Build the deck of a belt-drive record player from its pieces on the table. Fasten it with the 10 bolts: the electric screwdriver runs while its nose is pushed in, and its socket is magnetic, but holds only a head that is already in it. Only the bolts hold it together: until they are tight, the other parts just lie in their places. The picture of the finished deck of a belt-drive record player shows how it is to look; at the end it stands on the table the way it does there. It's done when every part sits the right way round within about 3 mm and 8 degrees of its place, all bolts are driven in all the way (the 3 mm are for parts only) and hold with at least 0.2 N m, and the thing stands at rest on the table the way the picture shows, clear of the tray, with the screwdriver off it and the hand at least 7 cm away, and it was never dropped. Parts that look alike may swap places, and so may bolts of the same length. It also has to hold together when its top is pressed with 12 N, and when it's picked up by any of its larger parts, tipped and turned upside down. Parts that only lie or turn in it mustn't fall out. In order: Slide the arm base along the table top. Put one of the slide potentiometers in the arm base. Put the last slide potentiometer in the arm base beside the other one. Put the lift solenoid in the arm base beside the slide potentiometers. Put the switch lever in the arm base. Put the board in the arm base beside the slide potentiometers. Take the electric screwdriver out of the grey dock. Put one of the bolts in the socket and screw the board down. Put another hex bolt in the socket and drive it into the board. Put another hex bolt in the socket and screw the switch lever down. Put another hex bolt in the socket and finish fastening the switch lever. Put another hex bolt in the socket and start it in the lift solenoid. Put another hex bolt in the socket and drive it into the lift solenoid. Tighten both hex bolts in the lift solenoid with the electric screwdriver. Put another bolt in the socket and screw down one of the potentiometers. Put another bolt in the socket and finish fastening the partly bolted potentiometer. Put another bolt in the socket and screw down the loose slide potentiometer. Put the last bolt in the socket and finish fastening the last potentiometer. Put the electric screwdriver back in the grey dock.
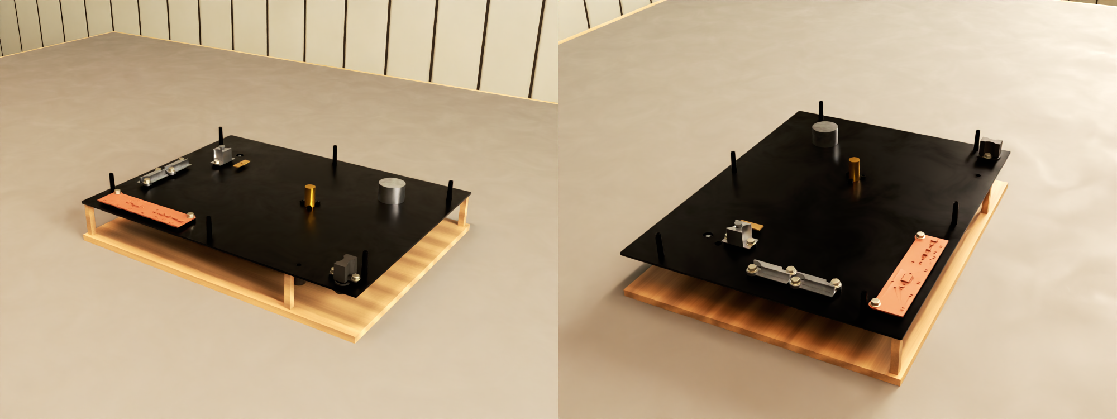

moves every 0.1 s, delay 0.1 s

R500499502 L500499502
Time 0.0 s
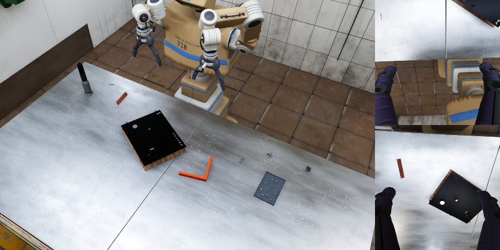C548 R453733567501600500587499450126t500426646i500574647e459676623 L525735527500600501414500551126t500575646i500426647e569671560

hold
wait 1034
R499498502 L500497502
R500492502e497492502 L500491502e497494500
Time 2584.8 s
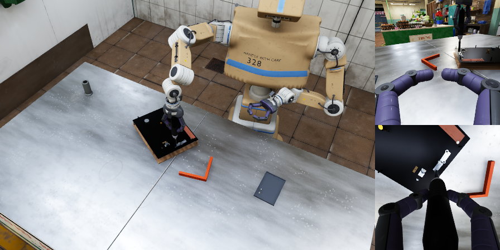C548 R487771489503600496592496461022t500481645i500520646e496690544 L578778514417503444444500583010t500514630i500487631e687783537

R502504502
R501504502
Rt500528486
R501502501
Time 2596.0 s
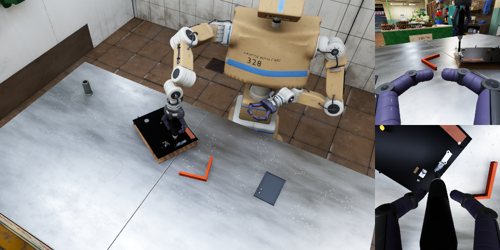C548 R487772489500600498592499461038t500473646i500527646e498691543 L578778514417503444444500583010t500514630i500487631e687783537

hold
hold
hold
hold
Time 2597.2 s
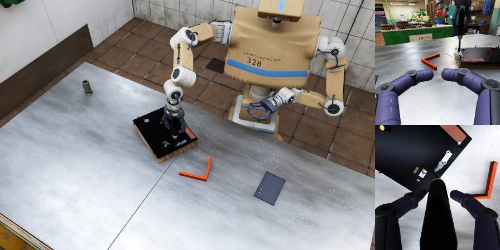C548 R487772489500600498592499461038t500473646i500527646e498691543 L578778514417503444444500583010t500514630i500487631e687783537

hold
hold
hold
hold
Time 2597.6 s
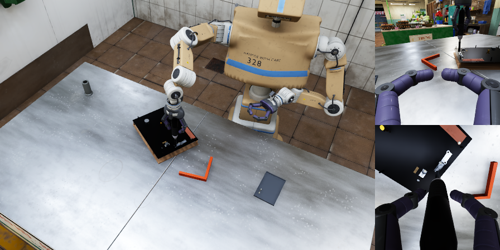C548 R487772489500600498592499461038t500473646i500527646e498691543 L578778514417503444444500583010t500514630i500487631e687783537

hold
hold
hold
hold
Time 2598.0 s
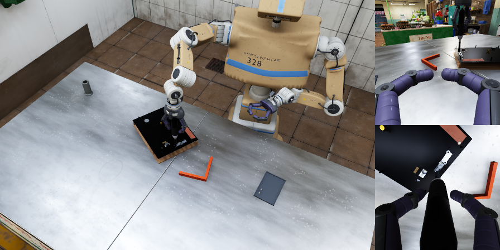C548 R487772489500600498592499461038t500473646i500527646e498691543 L578778514417503444444500583010t500514630i500487631e687783537

hold
hold
hold
hold
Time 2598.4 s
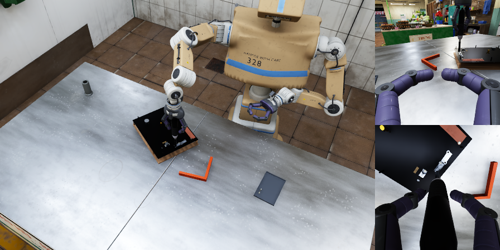C548 R487772489500600498592499461038t500473646i500527646e498691543 L578778514417503444444500583010t500514630i500487631e687783537

hold
hold
hold
hold
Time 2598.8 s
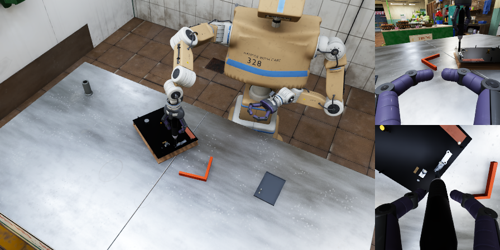C548 R487772489500600498592499461038t500473646i500527646e498691543 L578778514417503444444500583010t500514630i500487631e687783537

hold
hold
hold
Rt500505500i500496500
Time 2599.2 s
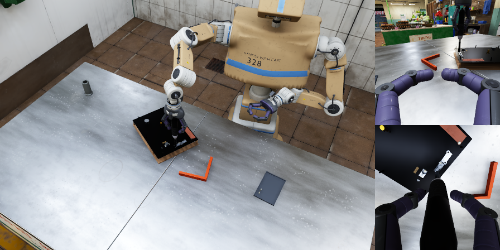C548 R487772489500600498592499461038t500473646i500527646e498691543 L578778514417503444444500583010t500514630i500487631e687783537

hold
Rt500506500i500496500
Rt500505500i500496500
Rt500505500i500496500
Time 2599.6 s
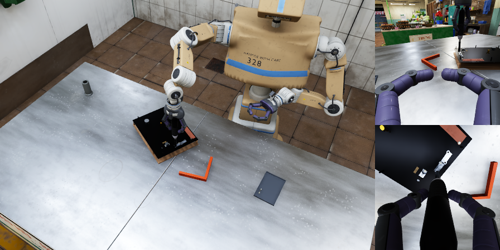C548 R487772489500600498592499461027t500479646i500523646e498691543 L578778514417503444444500583010t500514630i500487631e687783537

Rt500500499i500496500
Rt500508497i500490497
Rt500519492i500475489
Rt500529486i500462479
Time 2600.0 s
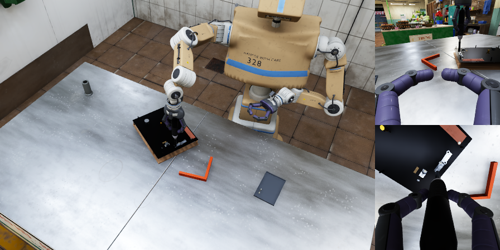C548 R487772489500600498592499461024t500480646i500521646e498691543 L578778514417503444444500583010t500514630i500487631e687783537

Rt500530484i500460477
hold
Rt500529485
hold
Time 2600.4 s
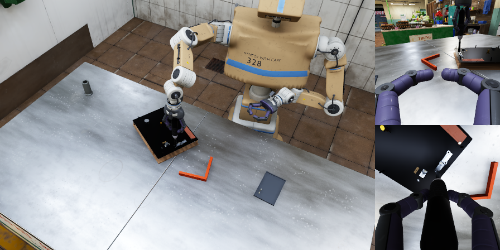C548 R487772489500600498592499461022t500482645i500520646e498691543 L578778514417503444444500583010t500514630i500487631e687783537

hold
hold
hold
hold
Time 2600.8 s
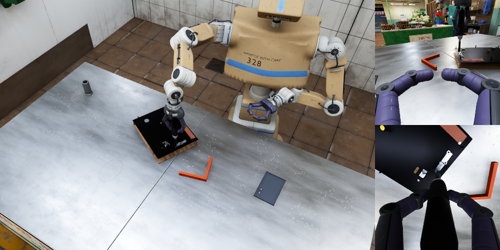C548 R487772489500600498592499461022t500482645i500520646e498691543 L578778514417503444444500583010t500514630i500487631e687783537

hold
hold
hold
hold
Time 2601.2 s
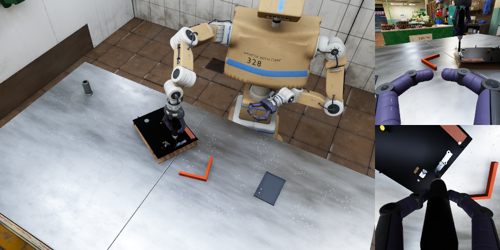C548 R487772489500600498592499461022t500482645i500520646e498691543 L578778514417503444444500583010t500514630i500487631e687783537

hold
hold
hold
hold
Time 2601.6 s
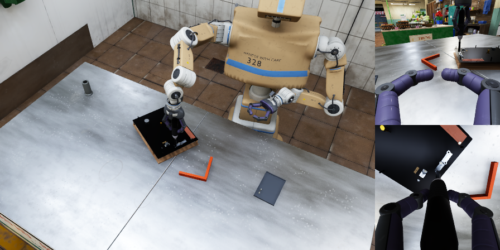C548 R487772489500600498592499461022t500482645i500520646e498691543 L578778514417503444444500583010t500514630i500487631e687783537

hold
hold
hold
Ri500460477
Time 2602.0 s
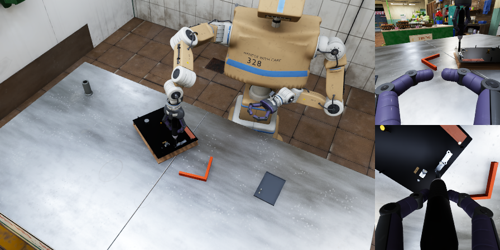C548 R487772489500600498592499461022t500482645i500520646e498691543 L578778514417503444444500583010t500514630i500487631e687783537

hold
hold
hold
hold
